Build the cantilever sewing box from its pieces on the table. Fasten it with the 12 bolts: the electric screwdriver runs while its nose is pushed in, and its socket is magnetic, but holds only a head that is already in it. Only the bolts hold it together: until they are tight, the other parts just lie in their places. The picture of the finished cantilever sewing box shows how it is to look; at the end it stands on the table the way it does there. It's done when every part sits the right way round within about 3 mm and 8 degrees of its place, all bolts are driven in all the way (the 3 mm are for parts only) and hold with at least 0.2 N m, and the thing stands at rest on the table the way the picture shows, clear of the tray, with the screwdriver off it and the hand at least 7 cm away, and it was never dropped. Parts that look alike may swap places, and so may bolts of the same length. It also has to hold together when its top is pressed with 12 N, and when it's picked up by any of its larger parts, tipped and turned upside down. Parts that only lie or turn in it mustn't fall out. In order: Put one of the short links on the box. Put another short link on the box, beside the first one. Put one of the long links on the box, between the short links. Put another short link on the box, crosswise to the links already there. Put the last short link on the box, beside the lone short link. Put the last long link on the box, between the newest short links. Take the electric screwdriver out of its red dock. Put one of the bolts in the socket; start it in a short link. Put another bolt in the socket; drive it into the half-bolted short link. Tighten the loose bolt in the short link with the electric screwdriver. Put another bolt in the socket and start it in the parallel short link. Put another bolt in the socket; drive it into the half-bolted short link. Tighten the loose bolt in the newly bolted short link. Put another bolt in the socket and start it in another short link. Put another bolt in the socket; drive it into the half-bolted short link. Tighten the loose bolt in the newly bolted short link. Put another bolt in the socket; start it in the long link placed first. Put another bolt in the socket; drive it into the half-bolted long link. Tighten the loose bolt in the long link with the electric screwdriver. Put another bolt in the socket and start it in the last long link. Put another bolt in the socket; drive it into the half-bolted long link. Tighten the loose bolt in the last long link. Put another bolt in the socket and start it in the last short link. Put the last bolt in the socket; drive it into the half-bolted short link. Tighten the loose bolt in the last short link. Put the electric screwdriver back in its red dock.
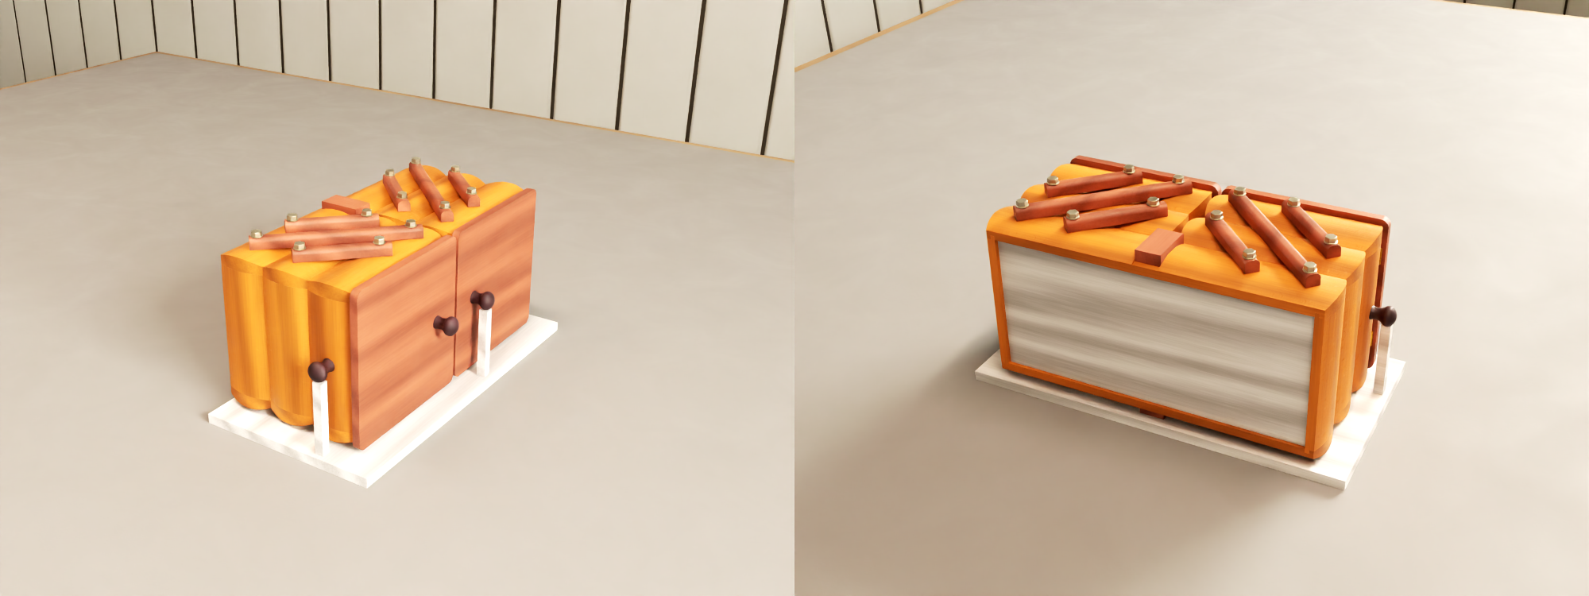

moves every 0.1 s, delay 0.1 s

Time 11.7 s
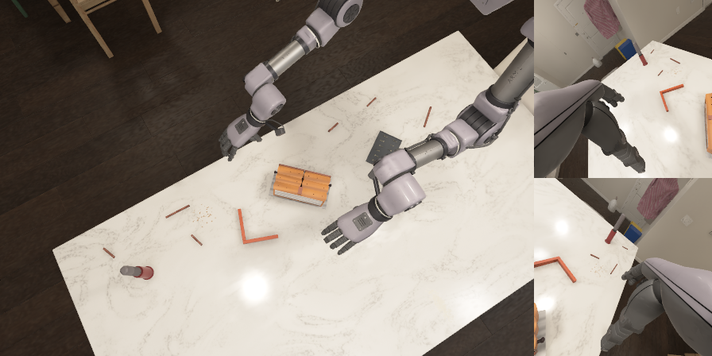C573 R483777357500600500414500449096t515488623i526605624m505606625r484606622l460602603e552700431 L556747289499600500586500551096t515512623i526395624m505394625r484394622l460398603e639714349

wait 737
Rm500499500
Rm500485500r501492501l500499501
Rm500453485r503462496l504480506
Rm500445465r505438470l511449497
Ri500499500m500459453r504448450l512439470
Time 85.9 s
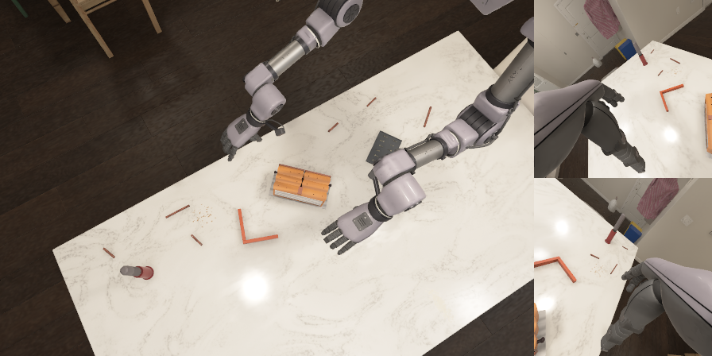C573 R483777357500600500414500449085t515488623i526605624m505572618r486579621l463589608e552700431 L556747289500600500586500551096t515512623i526395624m505394625r484394622l460398603e639714349

Rm500483465r501474455l507461452
Rr500495474l502487464
Ri500501500m500499495r500500491
Rr500501495l500500495
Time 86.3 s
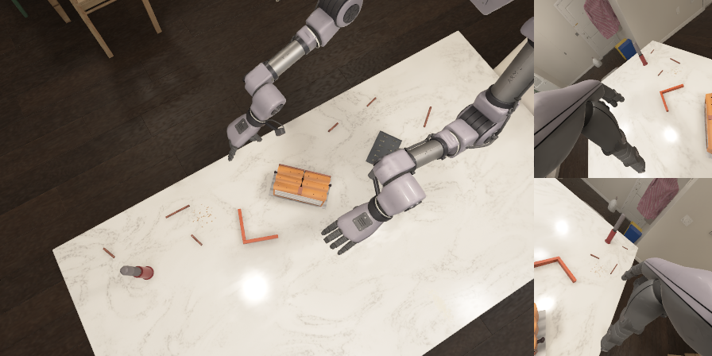C573 R483777357500600500414500449071t515488623i526604625m505544575r489539569l473537564e552700431 L556747289500600500586500551096t515512623i526395624m505394625r484394622l460398603e639714349

hold
Rr500500499
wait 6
R499500501500500501500
R495500504500501503500
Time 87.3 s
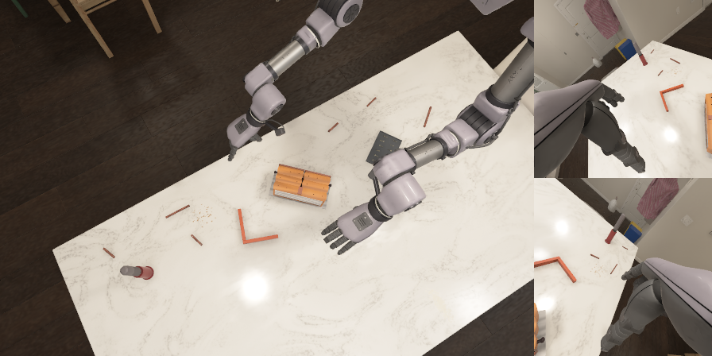C573 R483777357500600500414500449072t515488623i526605625m505544575r489540566l473537560e552700431 L556747289499600500586500551096t515512623i526395624m505394625r484394622l460398603e639714349

R490501508499503505500
R485500512499504508500
R481499516498505511500
R477497520498505514500
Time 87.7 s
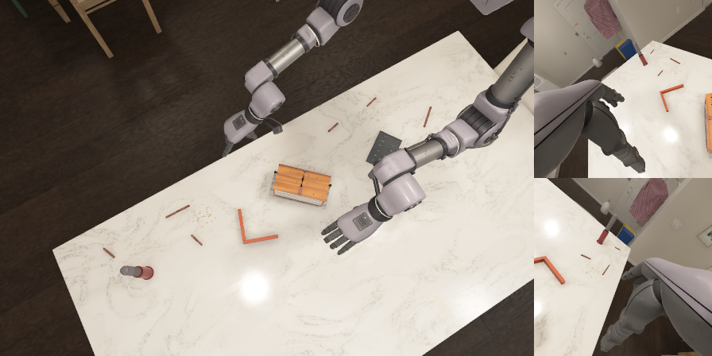C573 R478777361491600499412492453072t515488623i526605625m505544575r489540566l473537560e552701433 L556747289499600500586500551096t515512623i526395624m505394625r484394622l460398603e639714349

R474495524497505517500
R474492526496504519500
R475488528495502521500
R476483529494500523500
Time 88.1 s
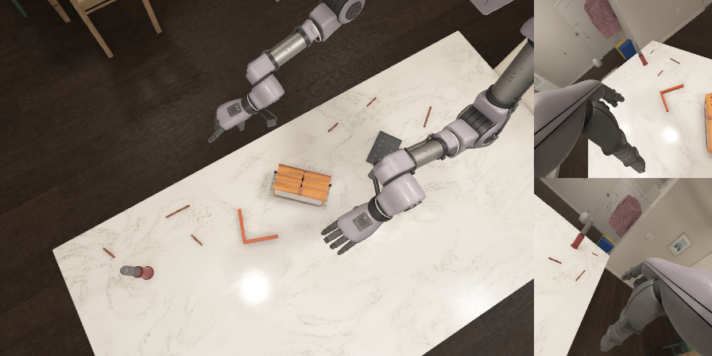C573 R465773372463593495416464460072t515488623i526605625m505544575r489540566l473537560e557707441 L556747289499600500586500551096t515512623i526395624m505394625r484394622l460398603e639714349

R480479529494497524500
R486477528494493524500
R494475526494489522500
R502475524495485520500
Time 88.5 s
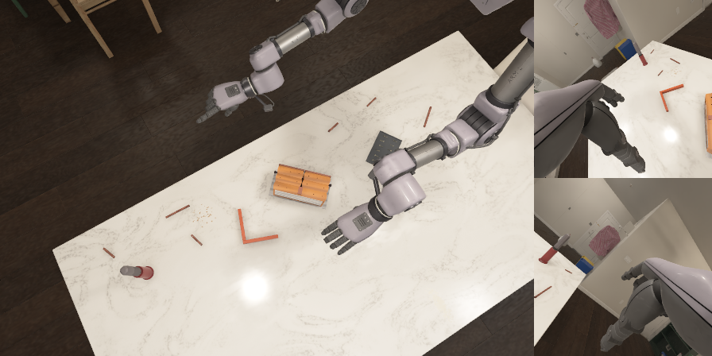C573 R458763383436575482436436457072t515488623i526605625m505544575r489540566l473537560e563712452 L556747289499600500586500551096t515512623i526395624m505394625r484394622l460398603e639714349

R511476522497481517500e520510531
R520480521500478513500
R528484521503476508500
R533488522505475502500
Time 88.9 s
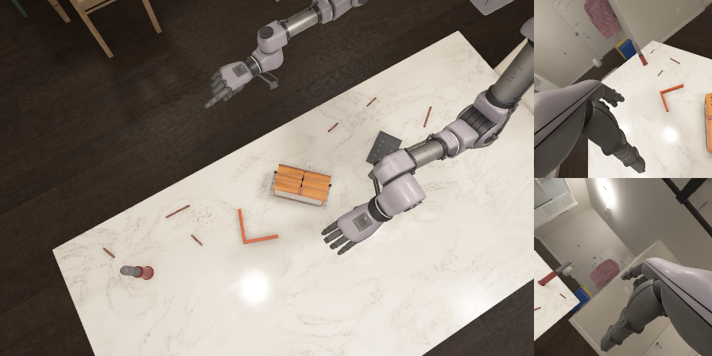C573 R465754391432562461465426443072t515488623i526605625m505544575r489540566l473537560e571716465 L556747289499600500586500551096t515512623i526395624m505394625r484394622l460398603e639714349

R537493525508476496500
R536498528510480490500
R534500531512485485500
R530499533513490482500
